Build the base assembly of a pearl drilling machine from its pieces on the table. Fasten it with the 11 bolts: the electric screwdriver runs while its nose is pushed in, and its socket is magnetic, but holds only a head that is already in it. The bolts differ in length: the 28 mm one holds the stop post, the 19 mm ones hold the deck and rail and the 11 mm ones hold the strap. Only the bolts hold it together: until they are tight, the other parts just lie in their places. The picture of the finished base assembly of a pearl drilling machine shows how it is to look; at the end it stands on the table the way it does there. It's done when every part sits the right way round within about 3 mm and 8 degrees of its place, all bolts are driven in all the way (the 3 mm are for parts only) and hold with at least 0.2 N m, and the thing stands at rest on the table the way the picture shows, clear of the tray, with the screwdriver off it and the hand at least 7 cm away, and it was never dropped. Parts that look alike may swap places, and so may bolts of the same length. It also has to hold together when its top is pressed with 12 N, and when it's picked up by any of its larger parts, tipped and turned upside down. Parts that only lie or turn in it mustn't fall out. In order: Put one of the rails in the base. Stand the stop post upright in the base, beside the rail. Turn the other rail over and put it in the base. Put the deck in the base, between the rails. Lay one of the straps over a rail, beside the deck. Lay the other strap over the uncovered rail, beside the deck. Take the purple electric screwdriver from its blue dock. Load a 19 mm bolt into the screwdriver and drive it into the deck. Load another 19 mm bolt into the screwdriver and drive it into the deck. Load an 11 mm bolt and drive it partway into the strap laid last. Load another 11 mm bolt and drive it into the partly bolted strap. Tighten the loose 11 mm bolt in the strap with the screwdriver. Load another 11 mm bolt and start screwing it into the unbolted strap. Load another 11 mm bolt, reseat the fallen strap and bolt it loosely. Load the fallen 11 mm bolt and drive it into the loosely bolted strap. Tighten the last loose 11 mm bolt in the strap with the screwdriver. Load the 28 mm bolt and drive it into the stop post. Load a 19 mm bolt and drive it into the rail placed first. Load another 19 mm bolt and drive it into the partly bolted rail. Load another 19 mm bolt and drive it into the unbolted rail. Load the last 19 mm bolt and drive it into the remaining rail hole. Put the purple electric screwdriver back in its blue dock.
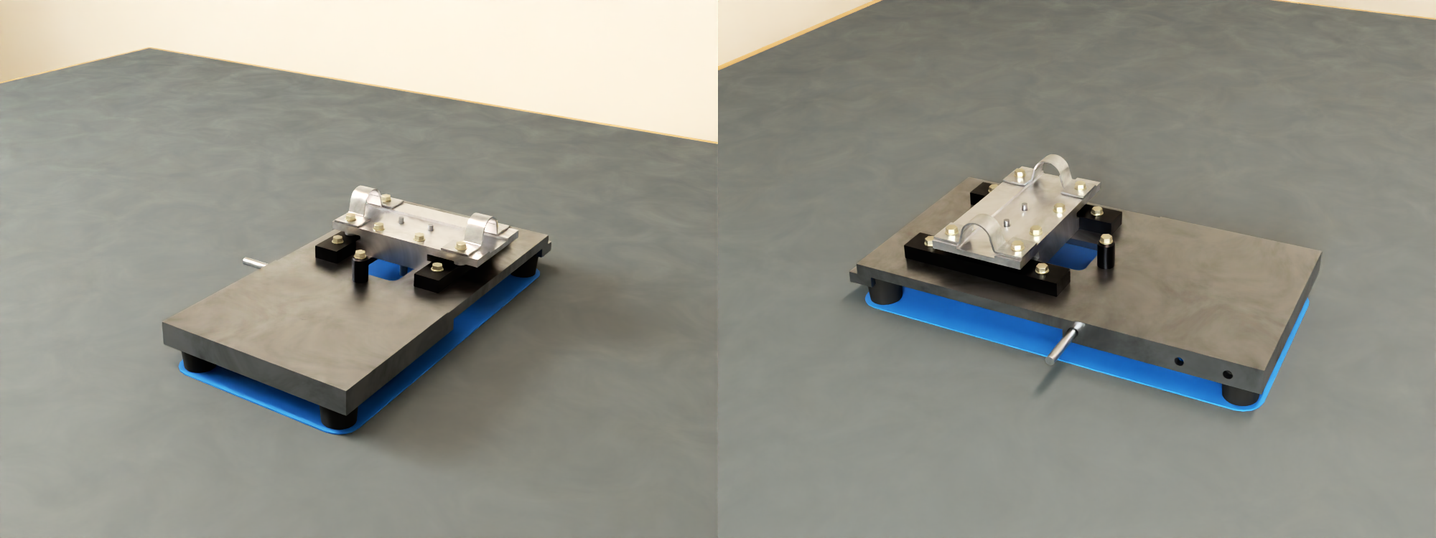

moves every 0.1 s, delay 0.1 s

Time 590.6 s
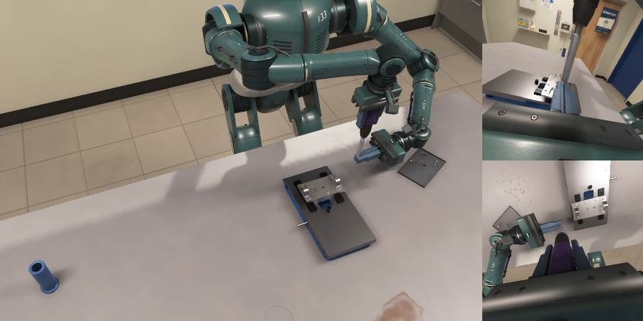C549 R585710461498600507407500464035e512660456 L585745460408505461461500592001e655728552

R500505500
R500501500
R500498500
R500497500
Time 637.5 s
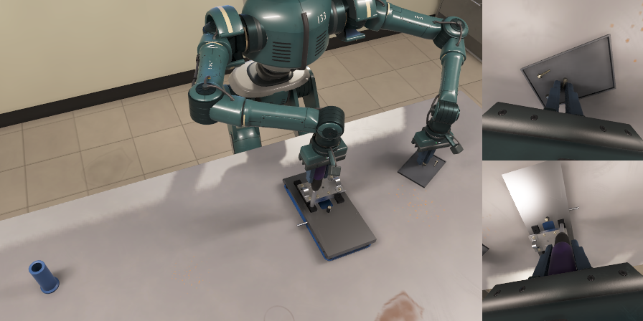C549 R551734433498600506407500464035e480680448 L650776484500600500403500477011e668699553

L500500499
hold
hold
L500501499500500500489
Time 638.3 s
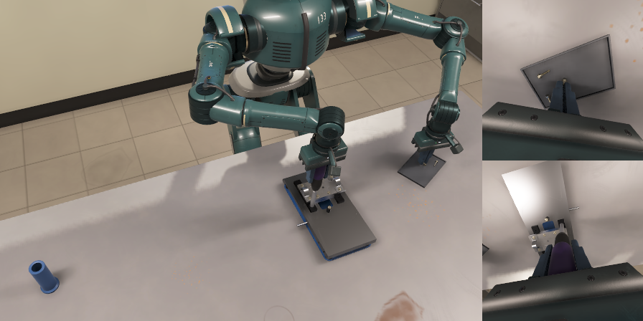C549 R551734433498600506407500464035e480680448 L650776483499600500403499477003e668699553

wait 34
R500501500 L500497500
R500493500 L500493500
R504484502 L497488499499503503500
R509473505 L490484496496508508500
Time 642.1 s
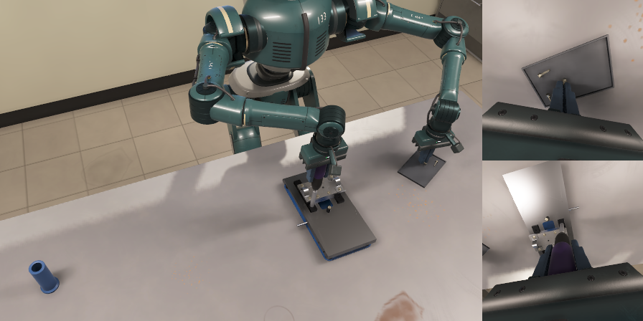C549 R551732433498600506407500464035e480679448 L650774483499600500403499477003e668698554

R517466512 L480480492492515514500
R525464518 L468477488487521519500
R530465522 L460477485482525523500
R532466524 L457479483479527524500
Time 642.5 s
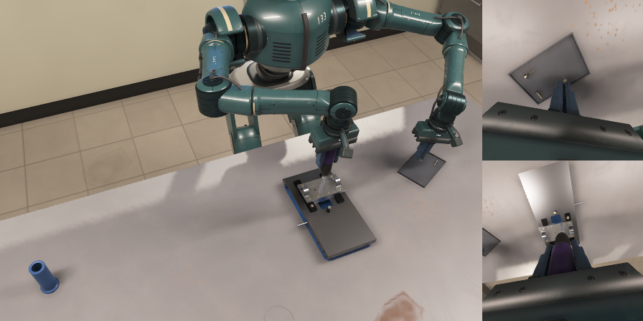C549 R558720438498600507407500464035e486673448 L641766480479597491402479499003e669697557

R533470525 L457480483475527524500
R534473526 L457481484471526523500
R533478527 L457482485468523521500
R532482526 L456483485467520520500
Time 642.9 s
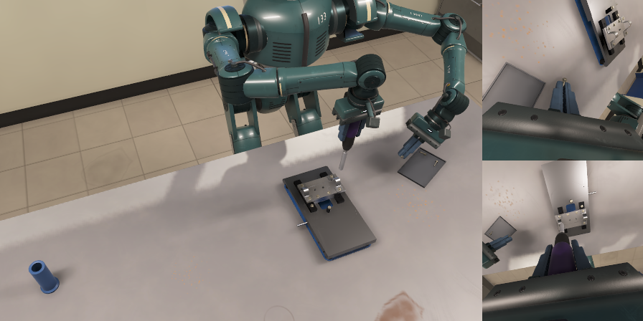C549 R572706448497600507407500464035e501666452 L623756473441577474423457548003e668700560

R527490521 L455483485465518520500
R521498517 L454484484464515519500
R513504511 L457486485466511516500
R505508505 L462487487470507513500
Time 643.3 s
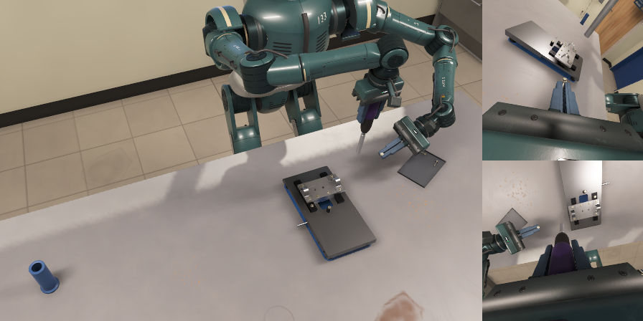C549 R584702458497600507407500464035e513663456 L603749467415538464452474584003e665712558

R501507501 L469490489477504510500e485527491
L474494491485502507500
L479497493492501503500
L484499494
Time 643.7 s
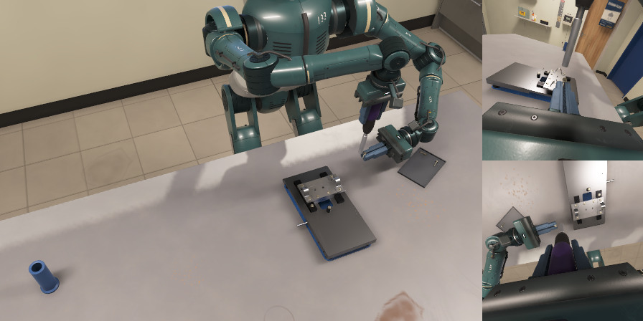C549 R586704459498600507407500464035e514664456 L589744461408511461461498592003e658724554

L490500496
hold
hold
hold
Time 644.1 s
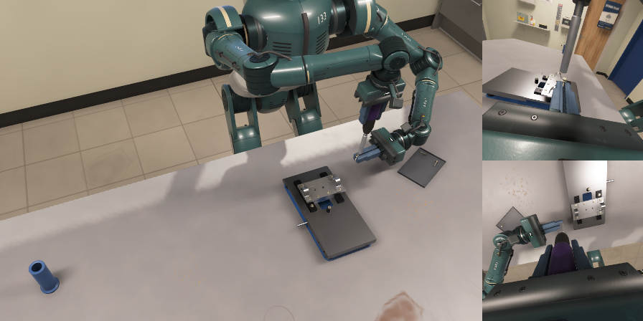C549 R586704459498600507407500464035e514664456 L584744460408510461461500592003e657726552

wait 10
R499501502
R498504504
R498505504
R498505502
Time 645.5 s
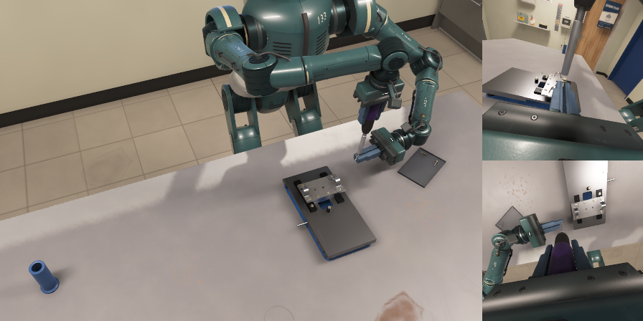C549 R585706460498600507407500464035e513664456 L585744460408510461461500592003e657726552

R499504500
R499504499
R500504500
R500503500
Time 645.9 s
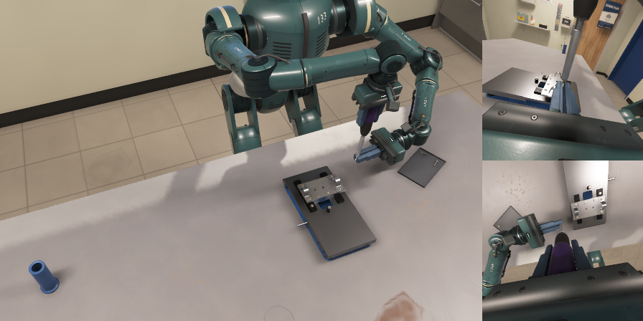C549 R585708461498600507407500464035e512666455 L585745460408510461461500592003e657726552

R500504500 L500498500
R499504500
R499504500 L499497500
hold
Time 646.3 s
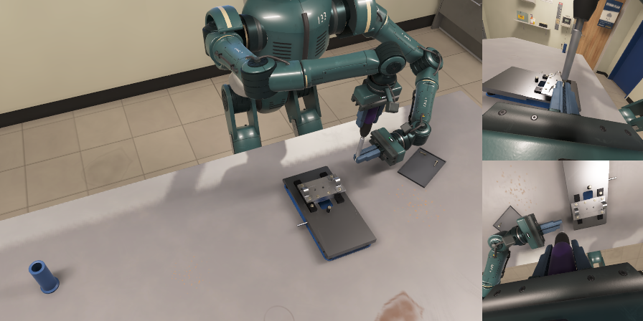C549 R585709461498600507407501464035e512666455 L585745460408511461461500592003e657726552

R500504501
R501504501
R501505500
R500505499
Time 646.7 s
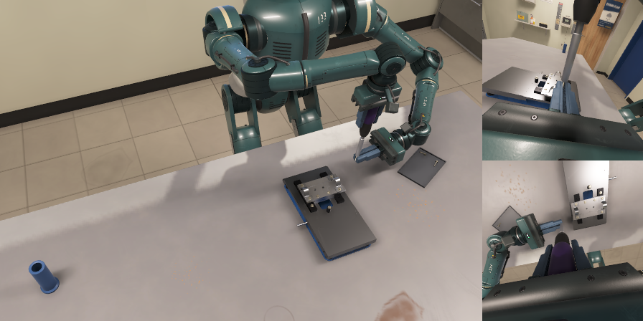C549 R585709461497600507407500464035e512666455 L584745460408511461461500592003e657726552

R500504500
R500504500
R500505500
hold
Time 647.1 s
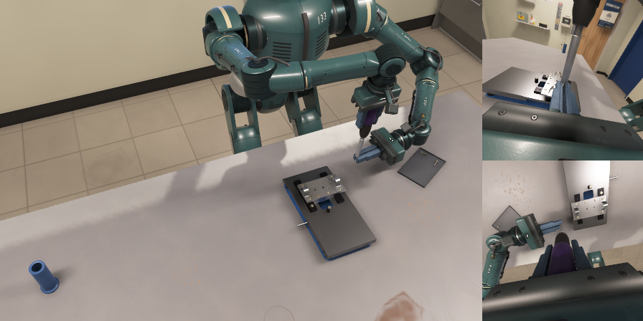C549 R585710461498600507407500464035e512667455 L584745460408511461461500592003e657726552

R501501500
R501498500
R501498500
hold
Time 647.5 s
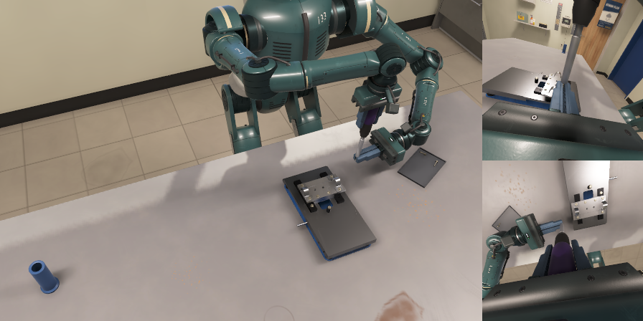C549 R585709461497600507407500464035e513666455 L584744460408510461461500592002e657726552

hold
hold
hold
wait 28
L500499500500500501514
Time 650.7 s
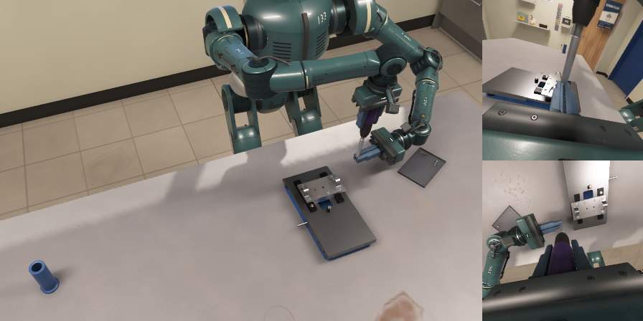C549 R585709461497600507407500464035e513666455 L584744460408510461461500592002e657726552

L500500500500500501511
R500500500
hold
R499499500 L502499501
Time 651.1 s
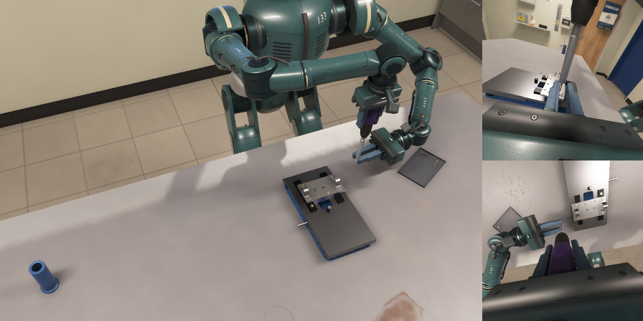C549 R585710460498600506407500464035e513666455 L584744460408509462461499592013e657726552

R495498498 L508499503
R488497496e489496497 L516501506503500499500
R479496493 L523504510512498497500
R470496492 L528506514522496494500
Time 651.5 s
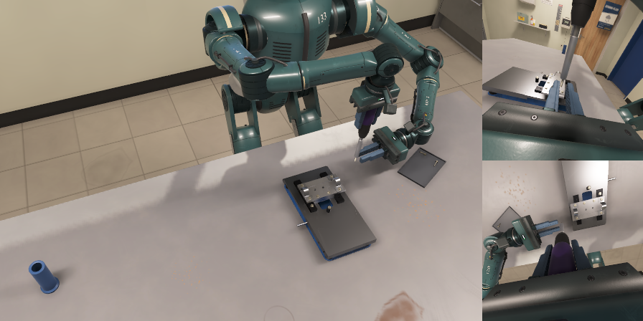C549 R583709460498600507407501464035e510666454 L588744461408510462461498592013e658725554

R459501491 L534509518532493491500
R452506490 L539512520539489490503
R449511489 L541513521541485489500
R450515490 L540512522541482488495
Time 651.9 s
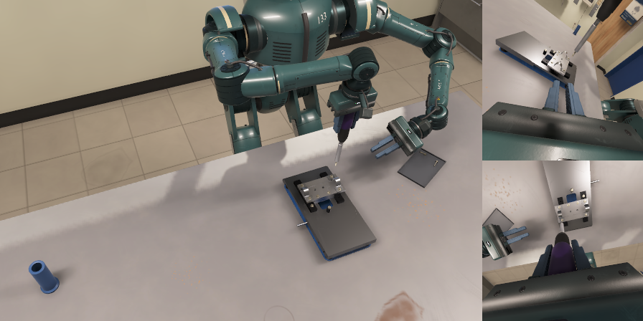C549 R566710456498600506407501464035e493667450 L602748468415538463450465579016e666710560

R457520493 L538512522539478487500
R466522495e466510501 L538512522537475485500
R478521497 L538513522534472484500
R488517498 L538514522531470484500
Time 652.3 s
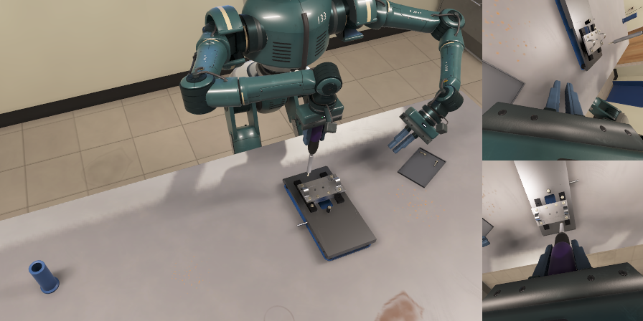C549 R548718452498600506407501464035e475672449 L619753478437572472423444530011e669697565

R496513499 L539515523529468483500
R499508500 L540516523526466481500
R500504500 L539516522521466481500
L535517520517469481500
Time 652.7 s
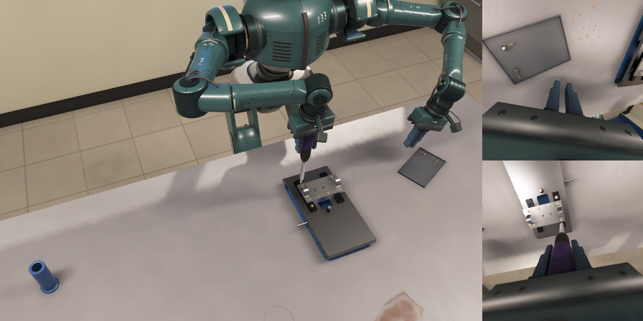C549 R545725452498600507407500464035e471675449 L636760488469594486411467469011e669693567

L529518516512474484500
L521518511508480487500
L511516507505489492500
L504512503502495497500
